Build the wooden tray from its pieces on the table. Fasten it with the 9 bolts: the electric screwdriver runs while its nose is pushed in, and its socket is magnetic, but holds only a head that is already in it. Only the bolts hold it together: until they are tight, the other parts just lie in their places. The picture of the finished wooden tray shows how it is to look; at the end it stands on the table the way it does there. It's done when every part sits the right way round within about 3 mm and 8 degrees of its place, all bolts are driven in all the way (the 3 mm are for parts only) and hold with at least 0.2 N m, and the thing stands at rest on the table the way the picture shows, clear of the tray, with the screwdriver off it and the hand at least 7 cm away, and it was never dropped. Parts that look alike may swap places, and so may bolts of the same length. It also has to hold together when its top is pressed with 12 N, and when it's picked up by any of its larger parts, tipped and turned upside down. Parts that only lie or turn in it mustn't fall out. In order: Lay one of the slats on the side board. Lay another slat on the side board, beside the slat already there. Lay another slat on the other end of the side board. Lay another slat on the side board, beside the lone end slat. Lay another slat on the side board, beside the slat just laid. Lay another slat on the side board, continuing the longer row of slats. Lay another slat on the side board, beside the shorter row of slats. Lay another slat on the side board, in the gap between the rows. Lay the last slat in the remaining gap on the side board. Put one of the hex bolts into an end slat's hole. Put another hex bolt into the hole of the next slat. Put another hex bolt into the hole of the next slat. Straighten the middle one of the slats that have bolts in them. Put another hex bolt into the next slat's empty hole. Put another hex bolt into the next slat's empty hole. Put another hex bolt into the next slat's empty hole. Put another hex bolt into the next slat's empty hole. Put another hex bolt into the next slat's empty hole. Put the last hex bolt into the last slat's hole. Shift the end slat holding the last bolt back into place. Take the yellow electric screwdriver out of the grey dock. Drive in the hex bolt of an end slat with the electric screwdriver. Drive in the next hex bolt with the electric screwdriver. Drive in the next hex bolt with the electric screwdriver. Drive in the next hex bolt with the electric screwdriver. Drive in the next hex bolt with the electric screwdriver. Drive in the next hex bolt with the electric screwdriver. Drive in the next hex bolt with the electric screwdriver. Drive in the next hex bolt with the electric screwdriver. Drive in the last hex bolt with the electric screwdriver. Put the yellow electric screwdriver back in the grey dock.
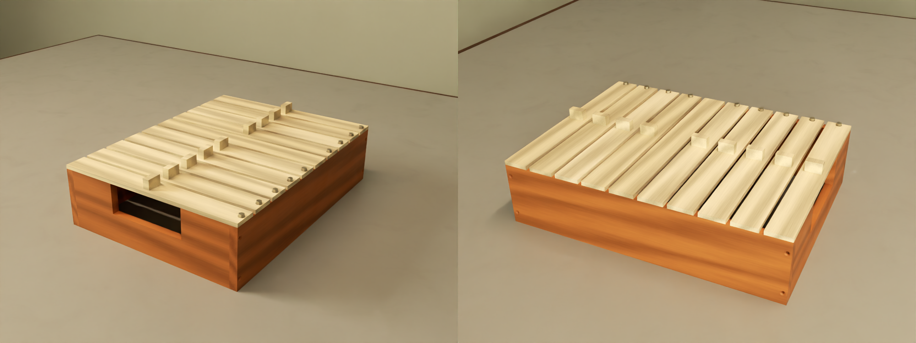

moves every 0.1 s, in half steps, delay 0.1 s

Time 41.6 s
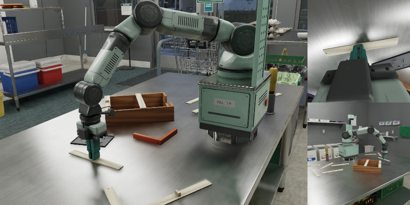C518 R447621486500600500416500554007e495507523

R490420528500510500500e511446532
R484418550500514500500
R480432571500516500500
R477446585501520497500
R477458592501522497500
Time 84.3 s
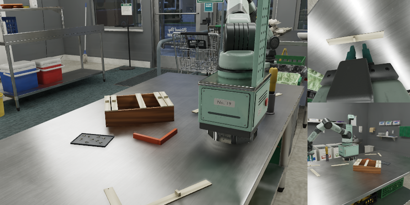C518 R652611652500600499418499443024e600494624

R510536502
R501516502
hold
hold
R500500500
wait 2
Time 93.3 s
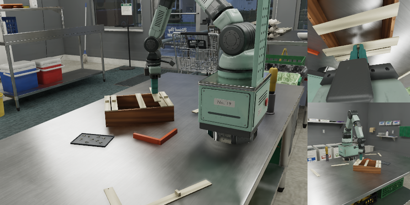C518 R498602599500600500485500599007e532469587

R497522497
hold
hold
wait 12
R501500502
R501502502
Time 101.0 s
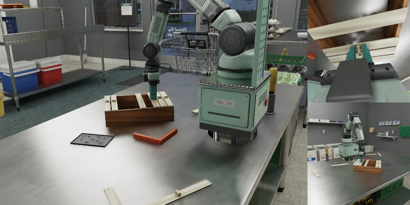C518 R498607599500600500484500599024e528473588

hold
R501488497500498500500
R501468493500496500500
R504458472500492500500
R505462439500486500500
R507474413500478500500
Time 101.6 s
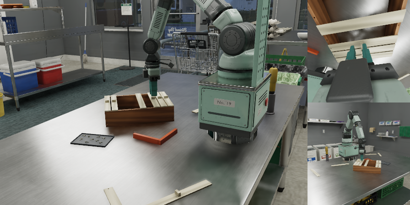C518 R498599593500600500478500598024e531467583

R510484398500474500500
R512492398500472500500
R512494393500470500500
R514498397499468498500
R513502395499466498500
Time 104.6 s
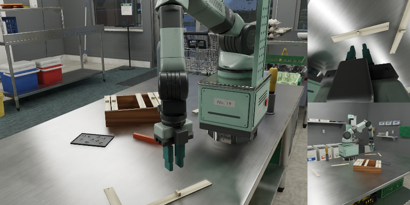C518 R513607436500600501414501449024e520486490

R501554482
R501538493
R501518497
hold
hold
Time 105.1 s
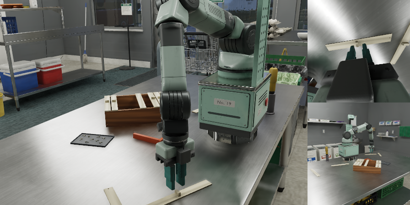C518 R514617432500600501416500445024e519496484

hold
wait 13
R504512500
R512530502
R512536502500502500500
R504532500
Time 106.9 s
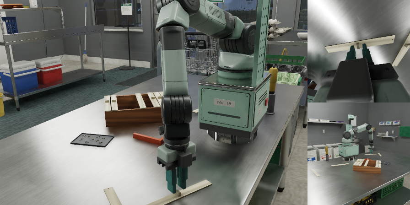C518 R515621432500600501416501445024e519498483

R499520498
hold
hold
R500500500500500500476
hold
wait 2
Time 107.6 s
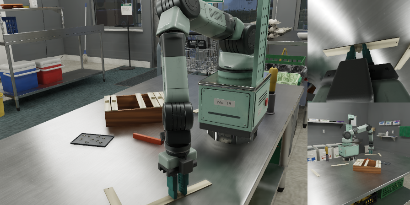C518 R515625432500600501416500446017e520501481

hold
hold
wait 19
R499482503500504500500
R500460504500510500500
R498440516500522500500
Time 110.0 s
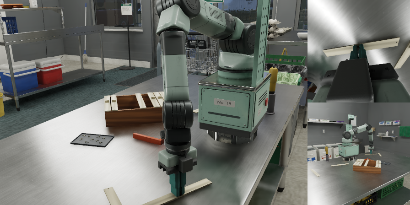C518 R515622432500600500415500448007e520500481

R495430535500538500500
R490434554500550500500
R488448570502556499500
R487460577502558499500
R487466577500560500500
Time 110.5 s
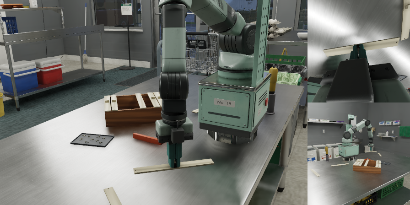C518 R513607445500600500401500485007e523483490

R489470578500562500500
R490476580502564499500
R490482576502562499500
R488484574500564500500
R485486573500566500500
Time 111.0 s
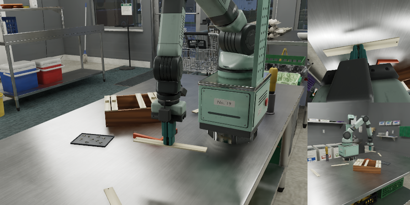C518 R511600465500600500409500541007e527470500

R487488573500566500500
R488490570500566500500
R488490570500566500500
R489492567502564499500
R489494567502564499500
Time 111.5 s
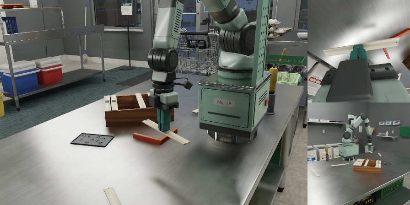C518 R507597484500600500449500586007e529464507

R490494565500564500500
R489492567500568500500
R488494566500566500500
R486494566500566500500
R488496566500566500500
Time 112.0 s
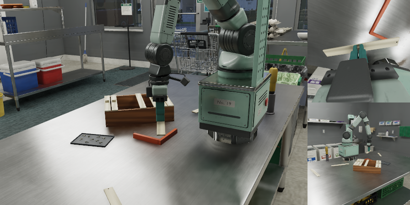C518 R504595503500600500513500599007e530460517

R488498566500566500500
R488500566500566500500
R488498566500566500500
R490496565502566499500
R491496567502568499500
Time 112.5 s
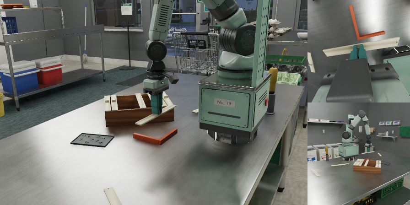C518 R501595521500600500568500574007e528459525

R489498563500564500500
R490500565500566500500
R489502567500566500500
R489502567500564500500
R489500572501566502500
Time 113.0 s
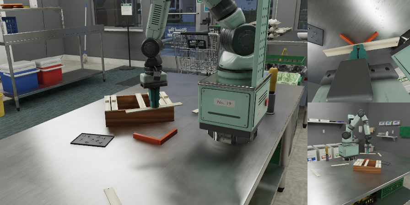C518 R499595538501600500598500522007e526459533

R489496572501566502500
R487498573500566500500
R487500573502566499500
R489502572502564499500
R490502576500564500500
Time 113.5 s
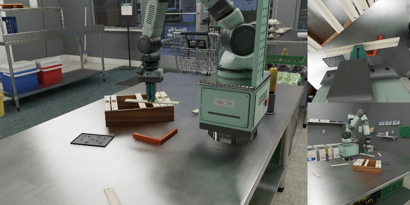C518 R496594555500600500595500468007e524460539

R488500574500562500500
R487500577500562500500
R486500582500562500500
R486498586501560502500
R486502586501558502500
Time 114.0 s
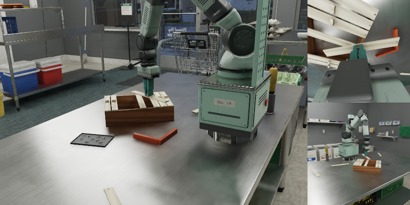C518 R493594578500600500557500418007e518465547

R483506585500556500500
R485518580502550499500
R488528570502542499500
R493536546500528500500
R498540522500516500500
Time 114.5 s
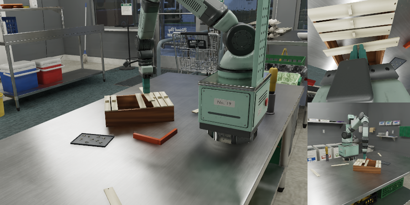C518 R490599596501600500521500402007e512472553

R500530504
R500514500
hold
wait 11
R502502499
R503506501500502500500
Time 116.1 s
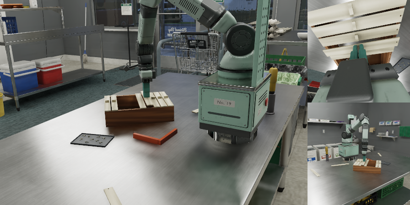C518 R490604598501600500517500401007e509477557

R503510501
R500510500
R500508500
R500506500
R500506500
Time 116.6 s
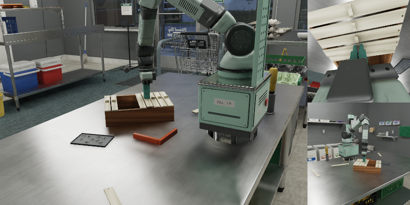C518 R490606598501600500516500401007e508478558

R500506500
hold
R500504500
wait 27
R502504499500500500517
hold
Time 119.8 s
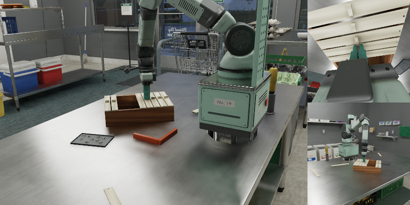C518 R490607598500600500516500401007e508479558

hold
hold
R500500500
hold
R499492498
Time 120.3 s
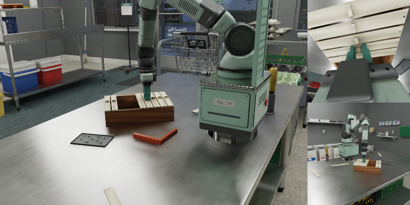C518 R490607598500600500516500401024e508479559

R499472492500496500500
R497456477500490500500
R497458445500478500500
R494470414500468500500
R492482397500460500500
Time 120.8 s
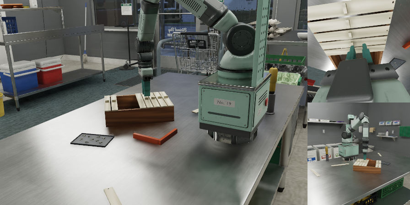C518 R489599589500600500527500404024e512473553

R492492397500458500500
R493496395499454498500
R494496396499452498500
R495498398500450500500
R495500400500448500500
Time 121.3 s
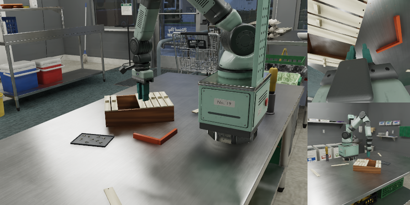C518 R487597562500600500563500423024e516467538

R494498403500446500500
R493498405498446501500
R495500405498444501500
R497502408500446500500
R494500403500444500500
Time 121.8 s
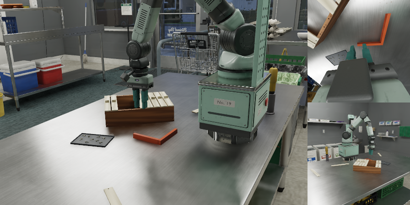C518 R486597537500600500593500463024e520465526

R494500401500442500500
R494502401499442498500
R495502405499442498500
R496500406500442500500
R497500404498440501500
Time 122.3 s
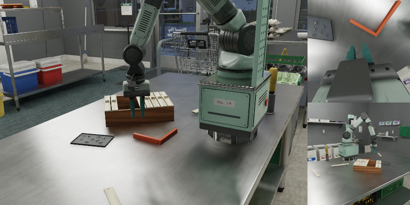C518 R484597512501600500599499514024e523467513

R496500406498440501500
R495500409500442500500
R496500406500442500500
R496502406500442500500
R497504404500442500500
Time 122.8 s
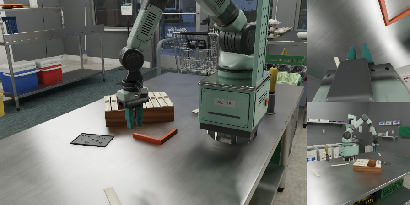C518 R483597487500600500577500563024e525470503

R494502403500444500500
R494502403500444500500
R491502404498444501500
R491504404498444501500
R491504404500448500500
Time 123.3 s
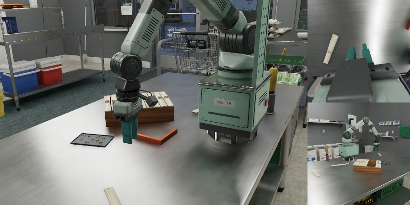C518 R480598459500600500531500595024e525479492

R494508401500448500500
R494512403500450500500
R495516398500450500500
R493520399498454501500
R494530403498458501500
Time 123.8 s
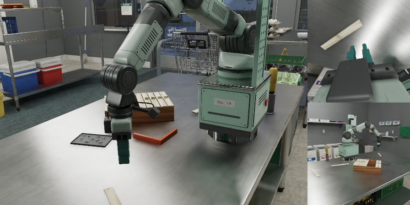C518 R479601436500600501490499599024e523490484

R494542407500460500500
R494556429500468500500
R495562450498476501500
R496558474498484501500
R499544487
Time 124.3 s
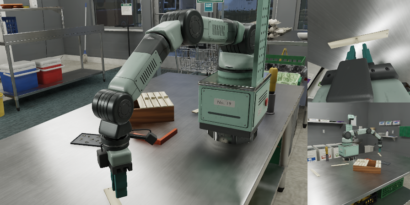C518 R477614417500600501461499592024e522515474

R500522496
hold
hold
hold
hold
hold
